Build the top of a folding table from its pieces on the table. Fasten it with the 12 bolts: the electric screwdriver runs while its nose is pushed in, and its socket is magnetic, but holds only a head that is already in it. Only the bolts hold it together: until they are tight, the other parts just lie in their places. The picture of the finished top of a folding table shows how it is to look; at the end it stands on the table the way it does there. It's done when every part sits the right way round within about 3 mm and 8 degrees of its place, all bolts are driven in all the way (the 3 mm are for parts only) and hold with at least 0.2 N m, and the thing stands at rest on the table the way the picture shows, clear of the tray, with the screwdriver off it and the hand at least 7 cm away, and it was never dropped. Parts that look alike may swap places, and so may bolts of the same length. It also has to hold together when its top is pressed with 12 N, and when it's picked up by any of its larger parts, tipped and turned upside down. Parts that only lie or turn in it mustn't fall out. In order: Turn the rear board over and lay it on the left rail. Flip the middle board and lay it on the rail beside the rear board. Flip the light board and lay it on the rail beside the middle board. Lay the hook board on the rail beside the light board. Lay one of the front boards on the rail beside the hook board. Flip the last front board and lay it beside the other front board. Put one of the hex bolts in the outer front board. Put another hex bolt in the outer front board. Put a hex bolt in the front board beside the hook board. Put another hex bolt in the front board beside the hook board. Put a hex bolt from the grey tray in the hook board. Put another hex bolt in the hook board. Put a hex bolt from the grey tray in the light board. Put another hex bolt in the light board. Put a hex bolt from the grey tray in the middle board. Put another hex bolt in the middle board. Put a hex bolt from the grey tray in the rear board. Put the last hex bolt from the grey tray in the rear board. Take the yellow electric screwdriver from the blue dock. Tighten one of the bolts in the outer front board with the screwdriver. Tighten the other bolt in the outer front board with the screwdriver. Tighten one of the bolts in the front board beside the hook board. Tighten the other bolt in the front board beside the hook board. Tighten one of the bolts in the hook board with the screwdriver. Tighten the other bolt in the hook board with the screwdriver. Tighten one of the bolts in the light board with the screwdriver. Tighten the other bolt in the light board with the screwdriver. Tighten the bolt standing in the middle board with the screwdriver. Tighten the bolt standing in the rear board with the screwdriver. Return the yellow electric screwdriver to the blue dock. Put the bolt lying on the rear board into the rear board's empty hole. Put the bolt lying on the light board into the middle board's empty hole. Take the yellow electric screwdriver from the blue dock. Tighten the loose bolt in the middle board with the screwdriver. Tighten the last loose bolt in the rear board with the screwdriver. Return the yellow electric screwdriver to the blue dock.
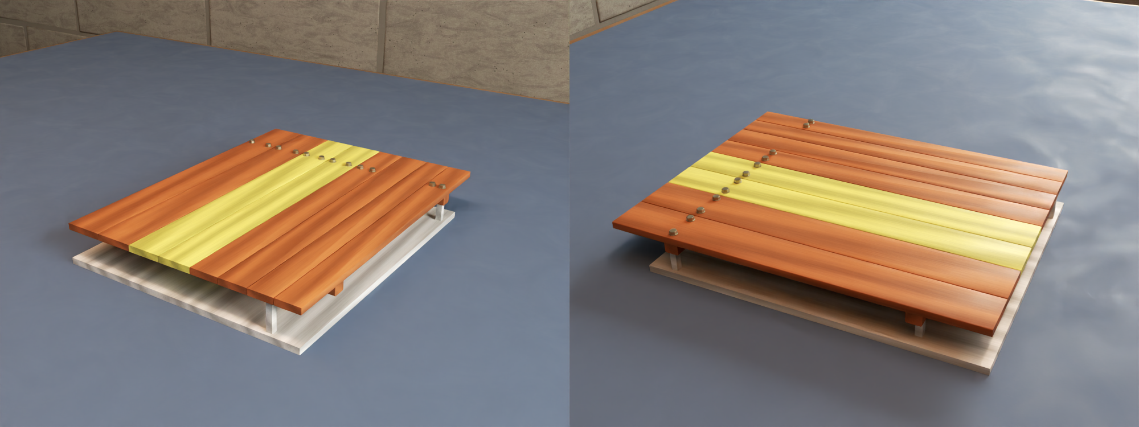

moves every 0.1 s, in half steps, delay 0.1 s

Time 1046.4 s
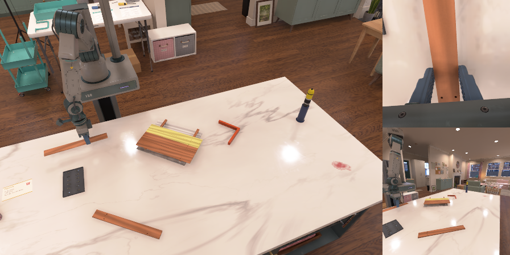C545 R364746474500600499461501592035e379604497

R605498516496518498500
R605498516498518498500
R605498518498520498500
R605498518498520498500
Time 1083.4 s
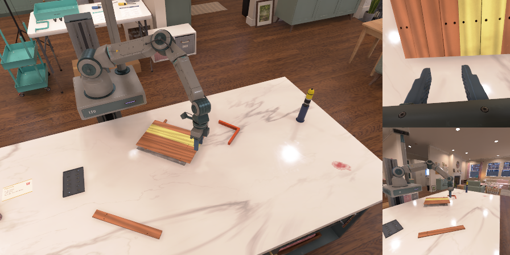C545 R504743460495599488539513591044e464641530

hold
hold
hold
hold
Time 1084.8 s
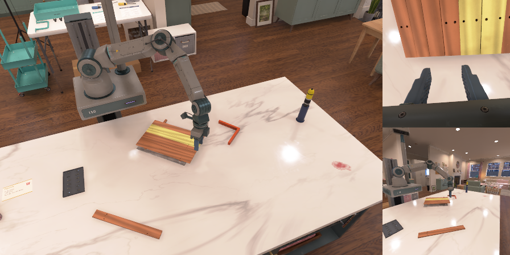C545 R504742460495599488539513591044e464641531

E586500
E604500
E601500
E577500
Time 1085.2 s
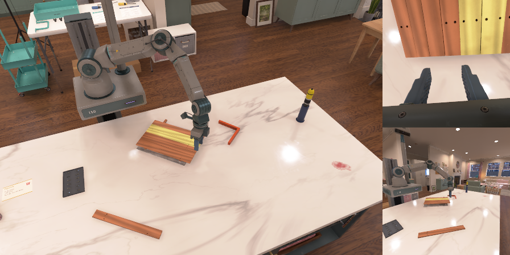C545 R504742460495599488539513591044e464641531

hold
hold
hold
hold
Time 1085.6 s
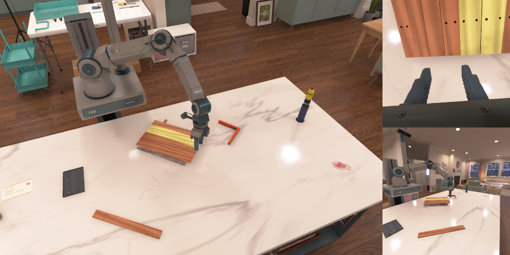C545 R504742460495599488539513591044e464641531

hold
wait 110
R498492499
R498478499
R489464492
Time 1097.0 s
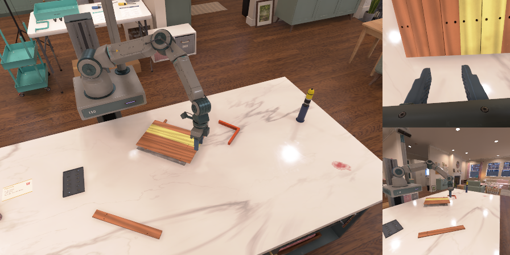C545 R504741460495599488539513591044e464640531

R471456478
R450464462503498499504
R433482448
R420500441503498499500
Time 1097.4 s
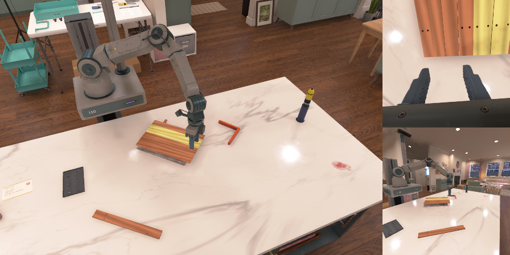C545 R497734455496599489539512592048e462634529

R414508440503498499500
R413508442503498499500
R413508442503498499500
R416510441503498499504e481482435
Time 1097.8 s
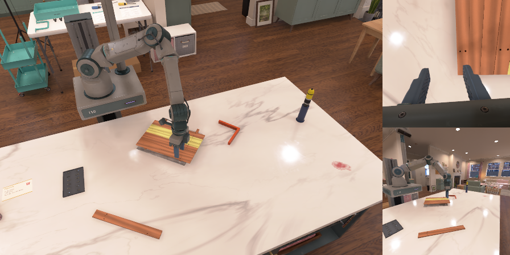C545 R479735442497600491537510592048e460629519

R414512440503498499500
R414512440503498499500
R412508439503498499500
R413506437503498499500
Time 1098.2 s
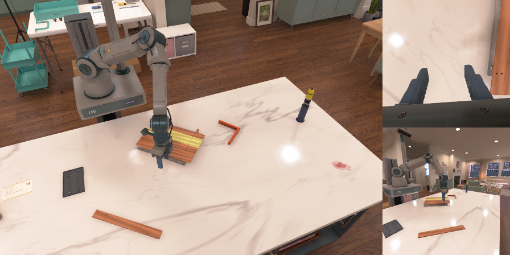C545 R462738430498600493536508593052e455626505

R412506439503498499500
R416508441503498499503
R416508441503498499500
R414508440
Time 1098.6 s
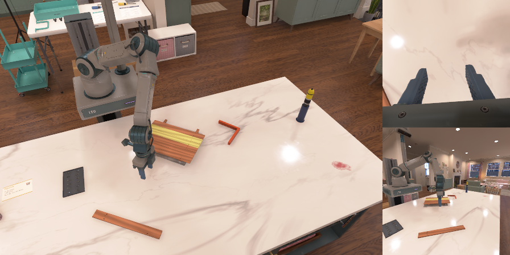C545 R444739417499600495534505594055e449626491

R413508437502498501500
R415510438503496499500e454512430
R415512438
R415512438503498499507
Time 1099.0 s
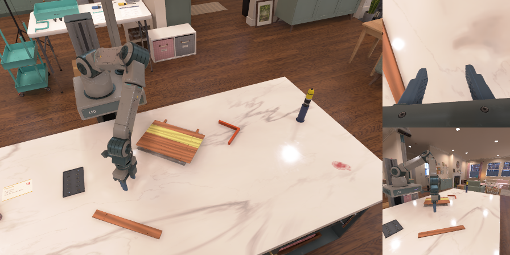C545 R426741404499600497533503595055e441628476

R415510438503498499500
R414510440503498499500
R413510442501498498500
R420512446501498498500
